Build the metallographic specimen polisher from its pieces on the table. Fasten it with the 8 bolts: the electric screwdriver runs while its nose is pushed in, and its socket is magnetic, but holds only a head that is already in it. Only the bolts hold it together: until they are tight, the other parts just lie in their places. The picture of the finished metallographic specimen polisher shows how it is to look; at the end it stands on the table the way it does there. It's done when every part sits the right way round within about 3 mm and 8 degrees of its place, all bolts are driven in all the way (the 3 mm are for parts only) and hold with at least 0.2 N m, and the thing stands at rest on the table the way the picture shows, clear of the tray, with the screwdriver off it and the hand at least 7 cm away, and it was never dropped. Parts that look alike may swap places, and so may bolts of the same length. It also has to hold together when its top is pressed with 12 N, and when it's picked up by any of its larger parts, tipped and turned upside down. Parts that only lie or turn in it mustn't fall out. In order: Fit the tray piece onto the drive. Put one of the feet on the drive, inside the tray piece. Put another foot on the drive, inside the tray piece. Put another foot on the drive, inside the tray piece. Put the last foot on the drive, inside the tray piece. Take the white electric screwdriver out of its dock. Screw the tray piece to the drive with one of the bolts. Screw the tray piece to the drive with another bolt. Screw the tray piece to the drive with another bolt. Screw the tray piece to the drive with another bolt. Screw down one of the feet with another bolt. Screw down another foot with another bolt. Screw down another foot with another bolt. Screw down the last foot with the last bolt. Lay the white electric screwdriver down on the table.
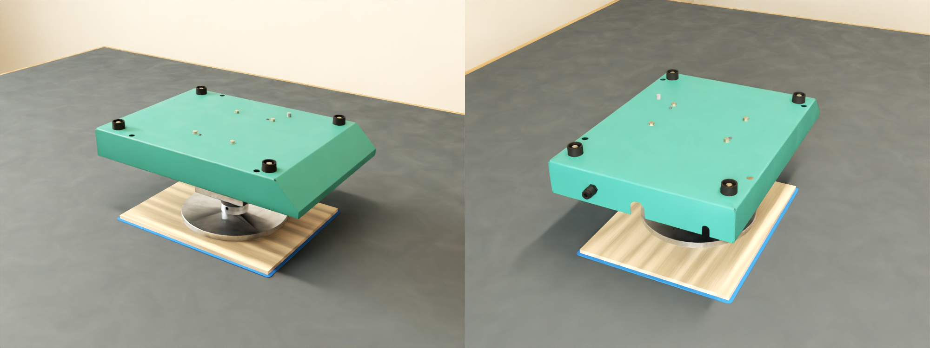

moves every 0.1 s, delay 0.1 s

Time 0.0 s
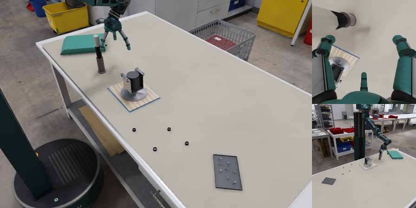C542 R442663555500600500578500562148t500416653i573542653m427542653e412580524

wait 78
Rt500503500i497498500m503498500
R502501501501502499500t500505500i496498500m504498500
R504502503502504498500t500507500i494496500m506496500
R506503505503506496500t500511500i491495500m509495500
R508503508504509495500t500510500i490494500m510494500
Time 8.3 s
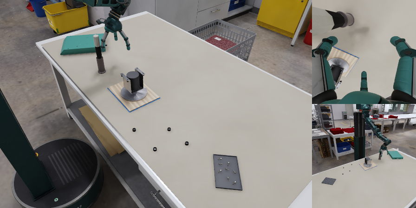C542 R444664556502600502581497559138t500423653i567539653m433538653e412581524

R507504512505512494500t500507500i491495500m509495500
R504504516506515493500t500505500i491495500m509495500
R498505519506516493500t500505500i491495500m509495500
R492503522505517494500t500506500i491495500m509495500
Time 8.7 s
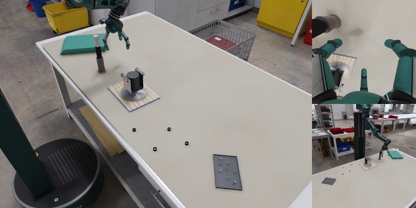C542 R446665562513599508590485542112t500433653i555532653m445532653e410585522

R485498524504518496500t500507500i491495500m509495500
R479494525503519497500t500508500i490494500m510494500
R474491525502519499500t500508499i490494499m510494499
R470488524502519500500t500508500i490494494m510494494
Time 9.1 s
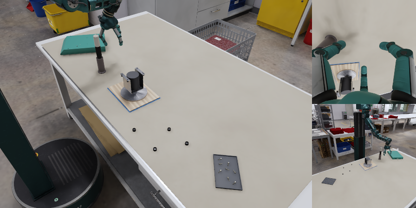C542 R439664572521598508597478515089t500442653i543525653m457525653e402591522

R467483523502519501500t500508500i490494489m510494489
R464479521501518502500t500510500i489494486m511494486
R461477520500518503500t500512494i490494490m510494490
R459478520500518504500t500512489i491495494m509495494
